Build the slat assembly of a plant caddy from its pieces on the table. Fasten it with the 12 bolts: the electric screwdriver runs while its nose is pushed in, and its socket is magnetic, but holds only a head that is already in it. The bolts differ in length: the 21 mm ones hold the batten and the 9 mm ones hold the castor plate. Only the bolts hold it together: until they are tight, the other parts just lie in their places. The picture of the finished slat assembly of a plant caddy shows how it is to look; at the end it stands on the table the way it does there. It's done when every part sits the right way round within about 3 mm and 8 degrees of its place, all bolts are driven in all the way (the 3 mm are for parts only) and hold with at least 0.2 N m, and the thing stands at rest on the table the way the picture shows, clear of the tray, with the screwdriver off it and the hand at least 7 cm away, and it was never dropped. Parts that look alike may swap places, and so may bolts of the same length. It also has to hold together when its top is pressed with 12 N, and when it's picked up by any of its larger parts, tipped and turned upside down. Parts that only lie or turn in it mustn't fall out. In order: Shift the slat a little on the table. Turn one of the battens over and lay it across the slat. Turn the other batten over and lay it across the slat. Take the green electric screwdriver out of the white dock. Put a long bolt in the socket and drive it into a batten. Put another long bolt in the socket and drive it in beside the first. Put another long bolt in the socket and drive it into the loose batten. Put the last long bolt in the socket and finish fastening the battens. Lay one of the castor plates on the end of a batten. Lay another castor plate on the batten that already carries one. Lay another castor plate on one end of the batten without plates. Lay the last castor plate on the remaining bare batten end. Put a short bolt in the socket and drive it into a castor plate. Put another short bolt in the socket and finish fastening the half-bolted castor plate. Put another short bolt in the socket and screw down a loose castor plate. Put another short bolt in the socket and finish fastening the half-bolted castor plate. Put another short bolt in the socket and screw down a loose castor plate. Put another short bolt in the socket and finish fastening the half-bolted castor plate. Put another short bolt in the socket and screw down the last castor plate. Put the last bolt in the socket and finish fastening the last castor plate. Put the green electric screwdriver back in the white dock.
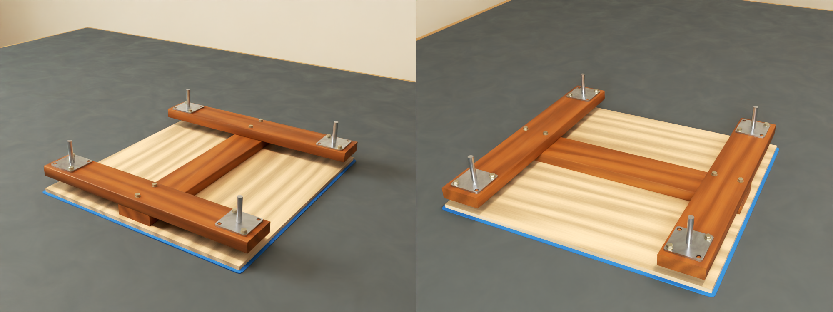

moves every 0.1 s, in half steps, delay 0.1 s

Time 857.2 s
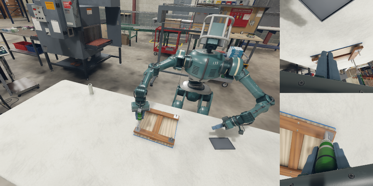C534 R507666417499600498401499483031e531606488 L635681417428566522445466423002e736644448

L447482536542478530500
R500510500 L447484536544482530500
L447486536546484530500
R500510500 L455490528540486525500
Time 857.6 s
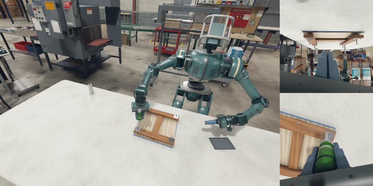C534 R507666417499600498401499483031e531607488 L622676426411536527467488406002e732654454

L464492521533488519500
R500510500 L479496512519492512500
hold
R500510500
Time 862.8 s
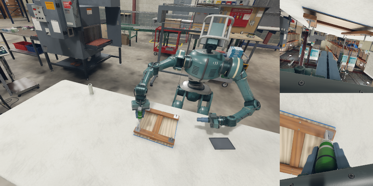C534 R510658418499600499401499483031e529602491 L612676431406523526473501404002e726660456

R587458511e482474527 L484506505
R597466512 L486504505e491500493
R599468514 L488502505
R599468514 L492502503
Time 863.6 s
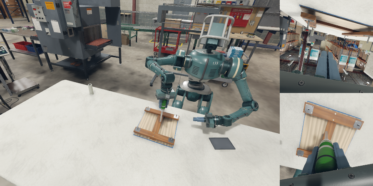C534 R551642424499600499401498483031e527594494 L607678432406523526473501404002e724661455

R599474512
R603480513
R603486513
R601492513
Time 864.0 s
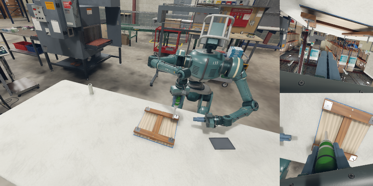C534 R573637426499600499401499483031e533591488 L607677432406523526473501404002e724660456

R603494515e539486467
R603498515
R599498512
R583500511
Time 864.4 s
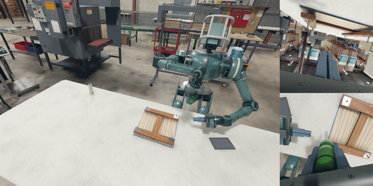C534 R596636430499600499401499483031e543589480 L607678432406523526473501404002e724661455

R561502509
R536508505
R514516501
R504512500
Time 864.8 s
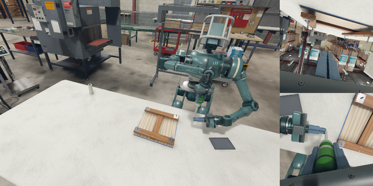C534 R608638431499600499401499483031e548590476 L607677432406523526473500404002e724661455

hold
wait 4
R500500500
hold
hold
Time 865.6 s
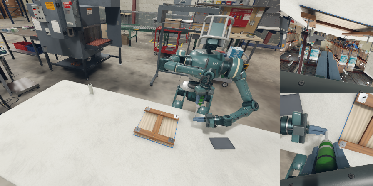C534 R608639431499600499401499483031e548590476 L607678432406523526473501404002e724661455

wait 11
R500500502
R497504506
R497510508
R499510506e496498502
R500506502
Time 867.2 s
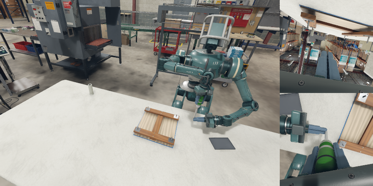C534 R608641432499600499401499483031e547590477 L607677432406523526473501404002e724660456

R500502500
hold
hold
hold
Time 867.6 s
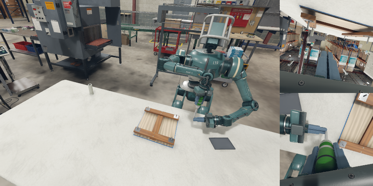C534 R608641432499600499401499483031e547590477 L607678432406523526473501404002e723660456

hold
hold
hold
hold
R500498500
hold
R500500500
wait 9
R502500498
hold
hold
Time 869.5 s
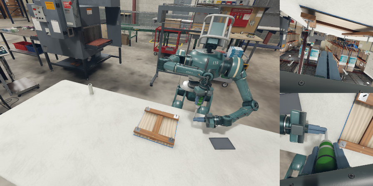C534 R608641432499600499401499483031e547590477 L607678432406523526473501404002e723660456

R500500500
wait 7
R500500500500510500500
R500500500500530500500
R500500500500542500500 L500498500
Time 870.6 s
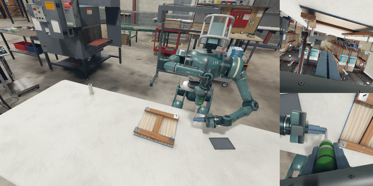C534 R608641432499600499400499494031e547590477 L607678432406523526473501404002e723660456

R502500500500546500500
R502500500500546500500
R502500500500546500500e502490502
R502500500500546500500
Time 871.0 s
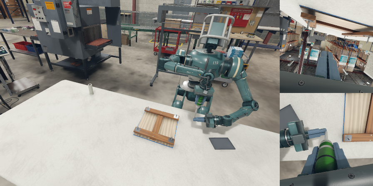C534 R608642432499600500404499529031e548589477 L607677432406523526473500404002e724660455

R502498500500546500500
R500498498500546500500
R500498498500546498500
R500500498498546498500
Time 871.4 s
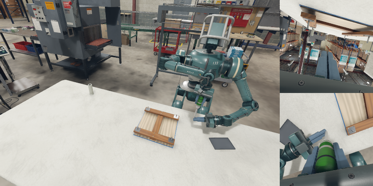C534 R608642432498600501421498561031e548588477 L607677432406523526473500404001e724660455

R500500500498546500500
R500500500500536500500e502490502
hold
R502500500498504500500
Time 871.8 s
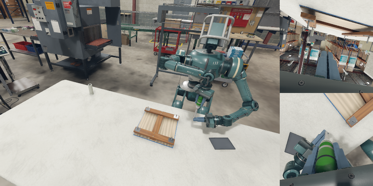C534 R608642431499600501438498579031e548587477 L607678432406523526473501404001e724661455

hold
hold
R500498498
hold
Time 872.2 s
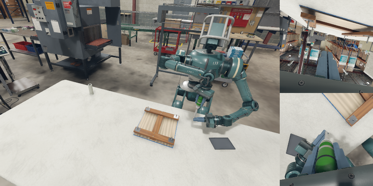C534 R608642431498600500439499579031e548587477 L608677432406523526473500404001e724661455

hold
hold
L500500502500500500514
L500500502500500500508
hold
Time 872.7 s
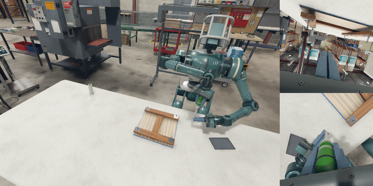C534 R609642431499600500439499579031e548587477 L607677432406523526473500404009e724661455

R500500500500500500500
R496498500 L504500498
R484490501500496500500 L519496494
R464484501500490500500 L537492489498502500540
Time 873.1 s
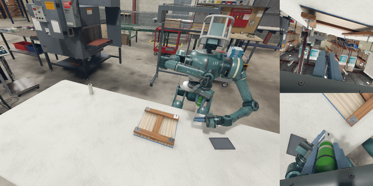C534 R607641431499600500438499578031e547587478 L609677432406523526473501404008e725660456

R434490498500480502500 L549490488486506495540
R410500494500474500500 L555492489473510492540
R400506493500470500500 L553496488459514486533
R398508495500470502500e450510542 L549498488451516484500
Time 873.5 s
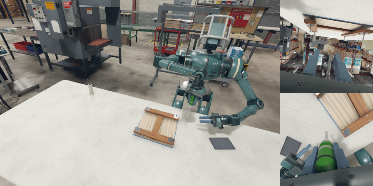C534 R586641430499600500422499563031e537589485 L622675429411537526465479409045e733654455

R398508495500470502500 L549496488449520484500
R400506495500470500500 L549498488449522484500
R398506495502470500500 L549498488451526482500
R398506495500470500500 L551496488453530482500
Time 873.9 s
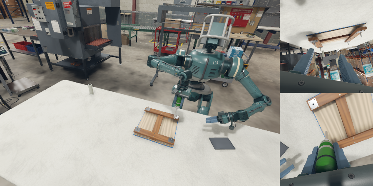C534 R566643429499600500411499546031e528592494 L632675426420555524448456427056e740645452

R396506497500470500500e473508536 L551496488455530482500
R396506497500470502500 L549496490455532482500
R398506495500470502500 L549496488458534480500
R400508495500470500500 L551498486462538479500
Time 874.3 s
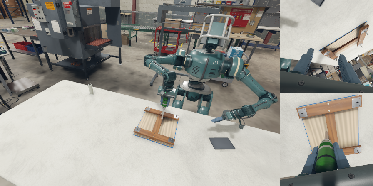C534 R540645428499600499402499522031e522595501 L645674423437575519424445465056e744638451

R398506495500468500500 L551496488464540479500
R396506493500468502500e495502508 L551494488464540479500
R398506493498470502500 L553494486466542479500
R400510493498470502500 L553496486470544477500
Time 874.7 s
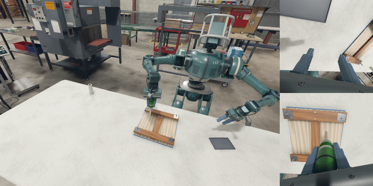C534 R520646427499600499400499501031e521596503 L655673420453587515412452501056e746631449

R408516494500472500500 L551496488474544476500
R422520493500474500500 L551492488474544476500
R454536496500484502500 L553492488476546476500
R482550498 L553494488480548474500
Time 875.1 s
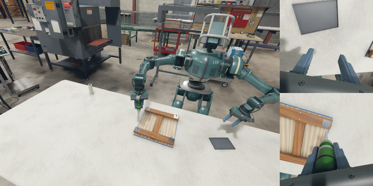C534 R503654427499600499401499483031e523600499 L668672417477597508414476545056e747627448

R496546498 L553494486484550473500
R500530498 L551492488486548473500
R502520498 L547492490488542477500
R502516500 L537494491490532481500
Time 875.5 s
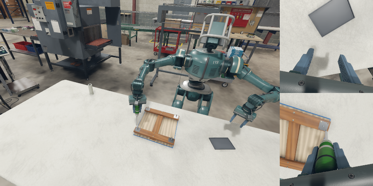C534 R503660426499600499401499483031e523603499 L678670415496600503430495571056e747624447

R502510500 L520496496495518490500
hold
L500500500
hold
hold
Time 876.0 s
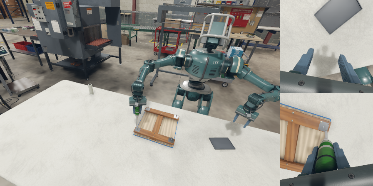C534 R503662426499600499401499483031e523604499 L681670414500600501436499577056e747623447

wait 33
R500500498
R502506498
R502508498
R502508498
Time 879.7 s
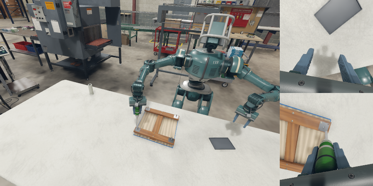C534 R503663426499600499401499483031e523605499 L681670414500600501436499576056e747623447

hold
R500500500
hold
hold
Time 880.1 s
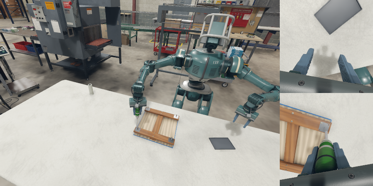C534 R503664426499600499401499483031e523605498 L681670414500600501436499577056e747623447

hold
hold
hold
hold
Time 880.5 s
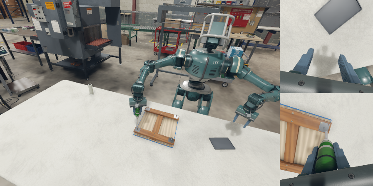C534 R503664426499600499401499483031e523605499 L681670414500600501436499577056e747623447

hold
hold
hold
R500502500
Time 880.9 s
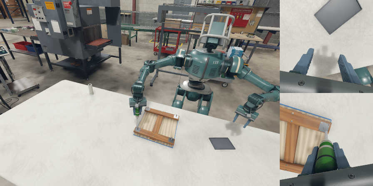C534 R503664426499600499401499483031e523605499 L681670414500600501436499577056e747623447

R500504500
R500504500
R500504500
hold
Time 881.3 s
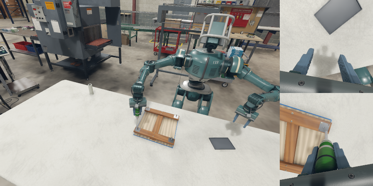C534 R503665426499600499401499483031e523605498 L681670414500600501436499577056e747623447

hold
R500504500
hold
hold
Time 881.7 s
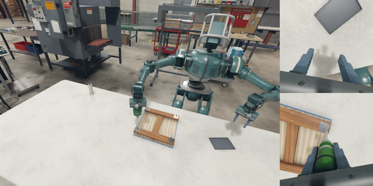C534 R503665426499600499401499483031e523605498 L681670414500600501436499577056e747623447

hold
hold
hold
hold
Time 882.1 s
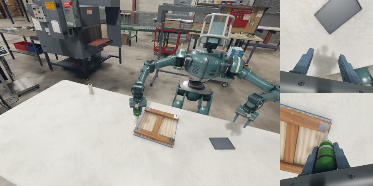C534 R503665426499600499401499483031e523605498 L681670414500600501436499577056e747623447

hold
hold
hold
hold
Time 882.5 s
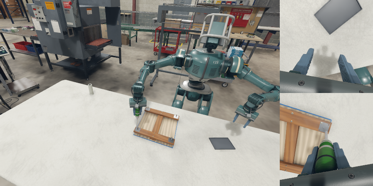C534 R503665426499600499401499483031e523605498 L681670414500600501436499577056e747623447

hold
hold
R500504502
hold
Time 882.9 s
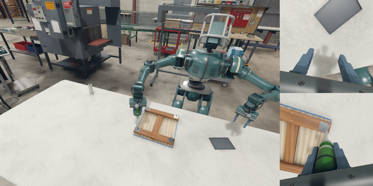C534 R503665426499600499401499483031e523605499 L681670414500600501436499577056e747623447

hold
hold
hold
hold
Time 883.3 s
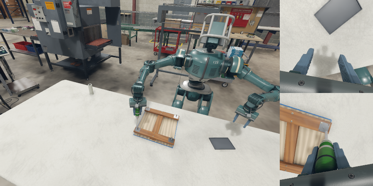C534 R503665426499600498401499483031e523605499 L681670414500600501436499576056e747623447

hold
hold
hold
hold
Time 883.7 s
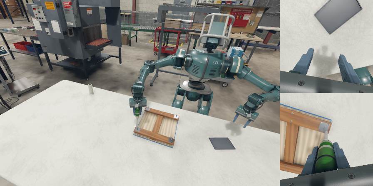C534 R503665426499600498401499483031e523605499 L681670414500600501436499577056e747623447

hold
hold
hold
hold
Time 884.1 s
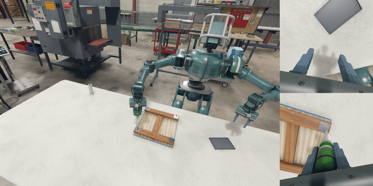C534 R503665426499600498401499483031e523605499 L681670414500600501436499577056e747623447

hold
hold
hold
hold
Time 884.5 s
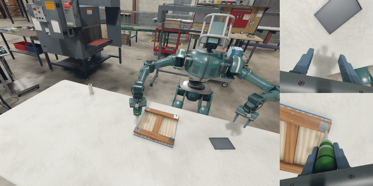C534 R503665426499600498401499483031e523605499 L681670414500600501436499577056e747623447

hold
hold
hold
hold
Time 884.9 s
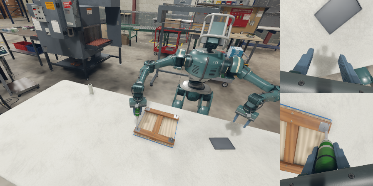C534 R503665426499600498401499483031e523605499 L681670414500600501436499577056e747623447

hold
hold
hold
hold
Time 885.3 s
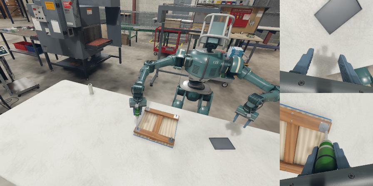C534 R503665426499600498401499483031e523605499 L681670414500600501436499577056e747623447

hold
hold
hold
hold
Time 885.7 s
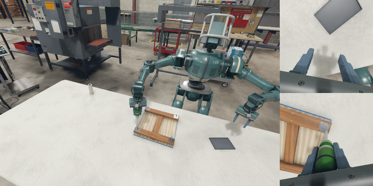C534 R503665426499600498401499483031e523605499 L681670414500600501436499577056e747623447

hold
hold
hold
hold
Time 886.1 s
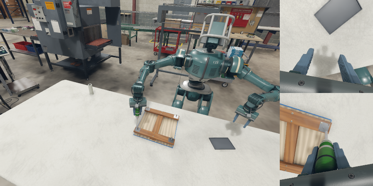C534 R503665426499600498401499483031e523605499 L681670414500600501436499577056e747623447

hold
hold
hold
hold
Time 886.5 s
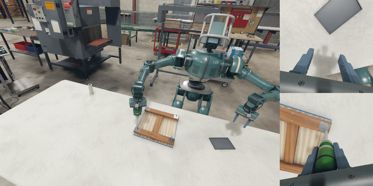C534 R503665426499600498401499483031e523605499 L681670414500600501436499577056e747623447

hold
hold
hold
hold
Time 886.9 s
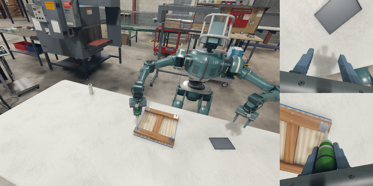C534 R503665426499600498401499483031e523605499 L681670414500600501436499577056e747623447

hold
hold
hold
hold
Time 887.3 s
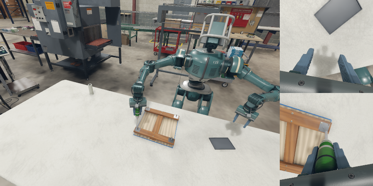C534 R503665426499600498401499483031e523605499 L681670414500600501436499577056e747623447

hold
hold
hold
hold
